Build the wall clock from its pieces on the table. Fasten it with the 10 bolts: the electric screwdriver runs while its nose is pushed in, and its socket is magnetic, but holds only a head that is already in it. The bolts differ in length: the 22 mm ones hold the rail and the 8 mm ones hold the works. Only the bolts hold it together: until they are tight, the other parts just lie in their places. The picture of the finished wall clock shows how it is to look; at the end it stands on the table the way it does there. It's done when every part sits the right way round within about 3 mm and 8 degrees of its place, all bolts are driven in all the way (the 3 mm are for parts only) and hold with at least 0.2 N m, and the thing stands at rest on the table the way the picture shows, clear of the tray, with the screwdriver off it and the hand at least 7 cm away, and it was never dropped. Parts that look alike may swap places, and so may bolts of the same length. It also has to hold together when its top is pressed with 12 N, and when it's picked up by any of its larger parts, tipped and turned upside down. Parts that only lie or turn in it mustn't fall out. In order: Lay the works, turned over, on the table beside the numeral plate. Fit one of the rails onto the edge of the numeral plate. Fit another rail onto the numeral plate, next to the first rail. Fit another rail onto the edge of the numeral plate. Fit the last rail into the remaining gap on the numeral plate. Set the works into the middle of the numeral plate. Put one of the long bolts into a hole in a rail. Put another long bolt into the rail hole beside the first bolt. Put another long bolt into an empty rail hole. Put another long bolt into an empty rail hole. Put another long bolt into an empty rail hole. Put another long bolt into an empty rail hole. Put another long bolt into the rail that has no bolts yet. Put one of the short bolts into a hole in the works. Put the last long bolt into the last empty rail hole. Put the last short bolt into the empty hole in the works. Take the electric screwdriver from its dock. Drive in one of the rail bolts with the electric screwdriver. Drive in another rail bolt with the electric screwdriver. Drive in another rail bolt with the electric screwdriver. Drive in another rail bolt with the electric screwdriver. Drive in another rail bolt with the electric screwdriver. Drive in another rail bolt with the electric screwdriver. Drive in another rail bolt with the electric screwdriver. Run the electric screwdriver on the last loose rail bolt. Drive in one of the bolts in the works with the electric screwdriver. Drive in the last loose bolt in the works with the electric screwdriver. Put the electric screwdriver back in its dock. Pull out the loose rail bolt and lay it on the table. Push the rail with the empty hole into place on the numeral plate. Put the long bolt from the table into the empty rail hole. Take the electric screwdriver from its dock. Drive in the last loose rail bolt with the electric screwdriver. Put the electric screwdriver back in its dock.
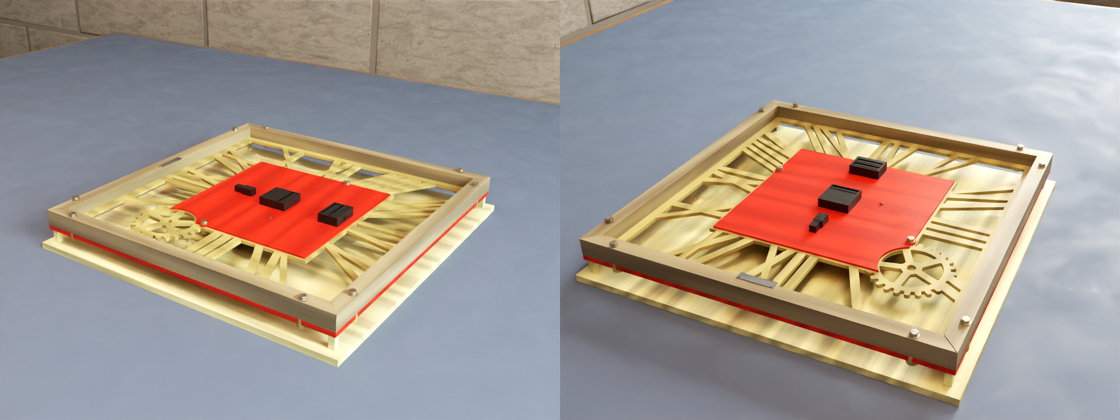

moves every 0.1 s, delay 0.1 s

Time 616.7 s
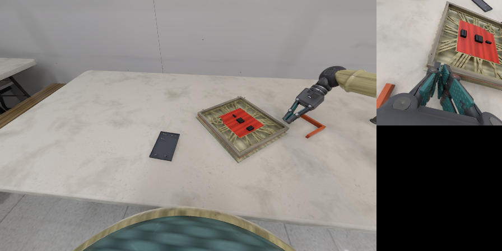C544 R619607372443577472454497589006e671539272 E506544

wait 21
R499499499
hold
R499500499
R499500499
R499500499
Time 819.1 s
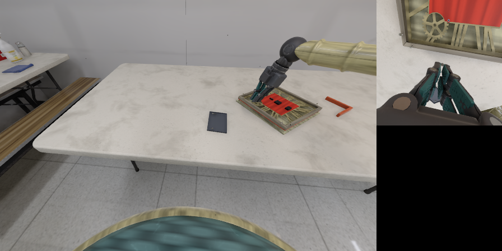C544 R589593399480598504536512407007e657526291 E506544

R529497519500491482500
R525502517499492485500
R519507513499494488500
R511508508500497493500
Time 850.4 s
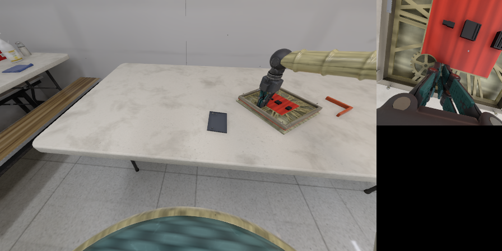C544 R603609408503600502548500412007e651527300 E506544

hold
hold
R500497500
R499489501
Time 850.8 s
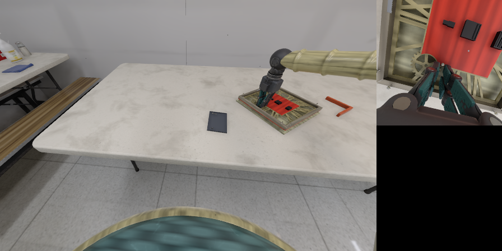C544 R603609408503600502548500412012e651527300 E506544

R497480500500500501500
R490474495500502504504
R482475490500504508500
R473485487501506512500e510504489
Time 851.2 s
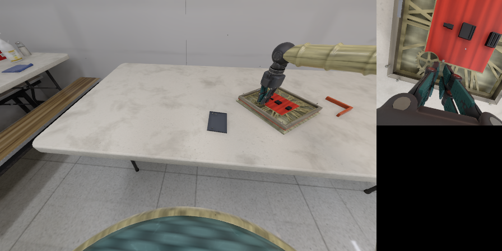C544 R600601407499600502546502411017e652524297 E506544

R466495485501508515500
R465500484500508517500
R465499484499508517500
R464499483498509517500e513516490
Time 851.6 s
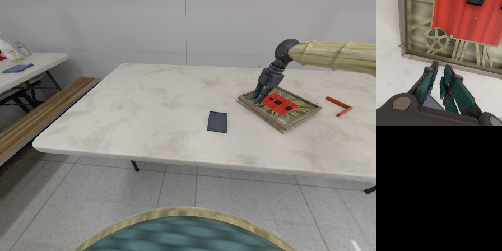C544 R586598401478597505534512407016e656527293 E506544

R463500482498509518503
R464500483498508518503
R465498484497508518496
R464496484497507518500
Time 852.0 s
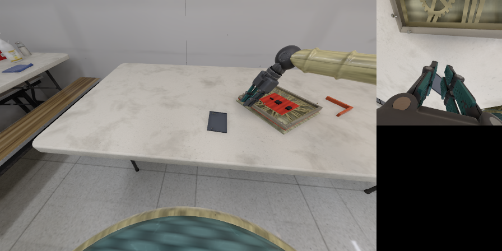C544 R571597394455589507519517403019e661533289 E506544

R464497483497507518500
R465498482496507518500
R465499481495507518500e510522494
R465500482495506518500
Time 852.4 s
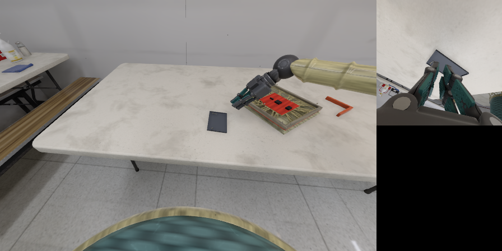C544 R556596387435576509504515401013e665540286 E506544

R466500484495506518500
R466499484495506519500
R466501483494505518500
R468509484494504516500
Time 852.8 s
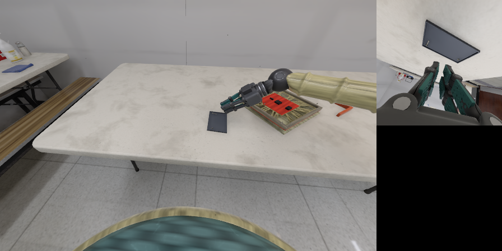C544 R541596380418557510492507401013e667548285 E506544

R472517487495503514500
R483521493497502509500
R493519498
R498512500
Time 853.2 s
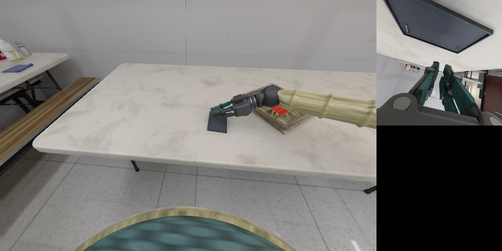C544 R531602376411544511488500401013e668557287 E506544

hold
hold
hold
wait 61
R499501499499500500503
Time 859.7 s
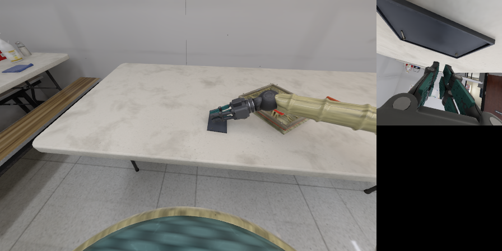C544 R531604376411544511488500401013e668557287 E506544

R498504494495500501500
R498507490491500501494
R498509488489500501500
R498510488489499501500
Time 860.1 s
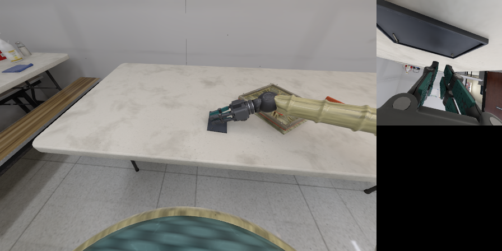C544 R531607373410543507488491401010e668558288 E506544

R498509493493499501500
R499508497497500500500
R499508499
R499507500
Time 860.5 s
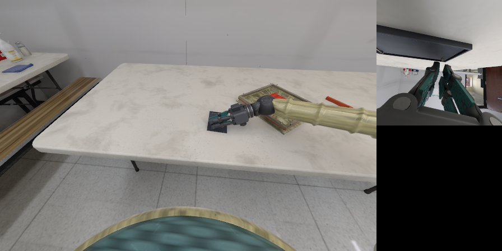C544 R530610370410543503488482402011e667559288 E506544

hold
hold
hold
hold
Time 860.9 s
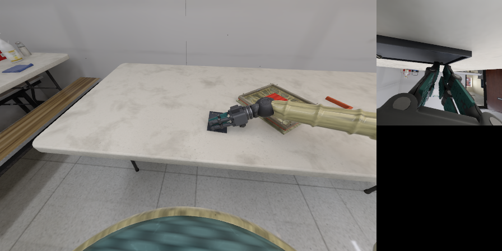C544 R530612371410543503488482402011e667559289 E506544

hold
hold
hold
hold
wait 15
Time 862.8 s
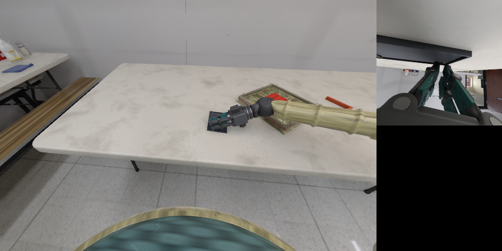C544 R530612371410543503488482402011e667559289 E506544

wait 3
R500500500
R501501501
hold
R501501501
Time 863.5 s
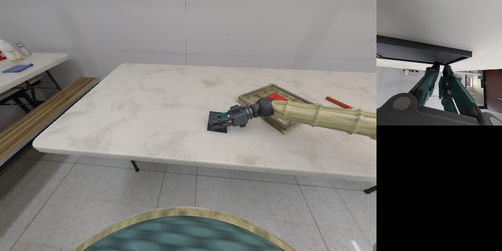C544 R530612371410543503488482402011e667560289 E506544

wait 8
R500500500
hold
R500500500500500500497
hold
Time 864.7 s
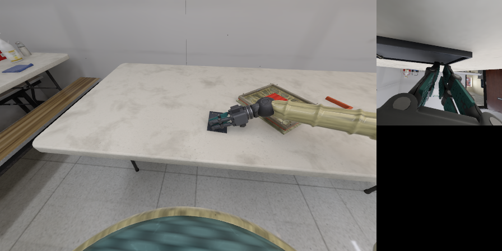C544 R531612371410543503488482402011e667560288 E506544

hold
hold
hold
R500500502
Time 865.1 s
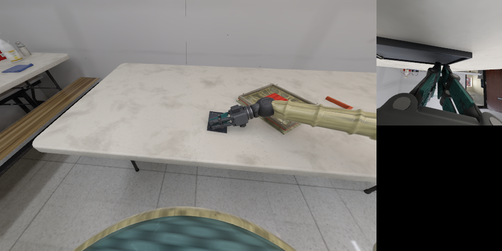C544 R531612371410543503488482402006e667560288 E506544

R500500503
R500501504
R500501504
R500500504
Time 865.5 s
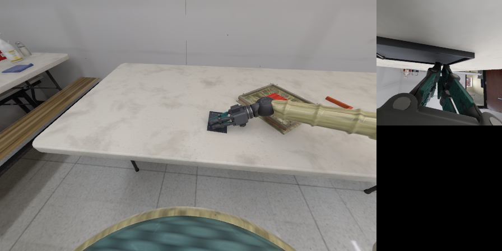C544 R531612372410543503489482402005e667560289 E506544

R500500504
hold
R500500501500500500505
hold
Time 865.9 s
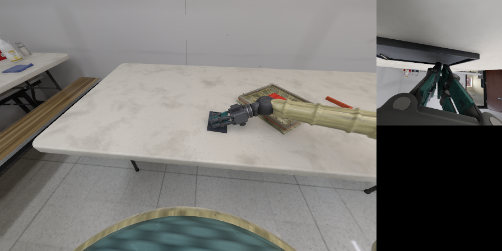C544 R531612373410543503489482402005e667560290 E506544

hold
hold
R499499500500500499503
R499494500501500499500
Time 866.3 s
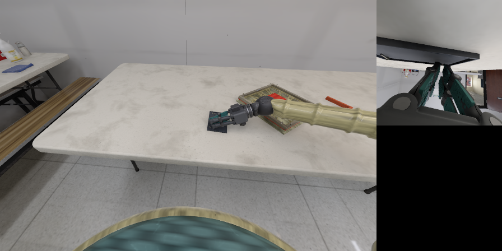C544 R531612373410543502489481402013e667560290 E506544

R499489501503500500500
R501486505508500500500e502500496
R501486509511500499500
R501488509511500499500
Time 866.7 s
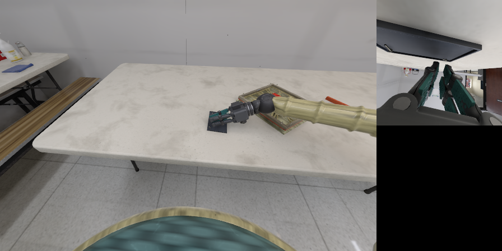C544 R531607375410543506488489401014e667559289 E506544

R501491507509500499500
R500495504
hold
hold
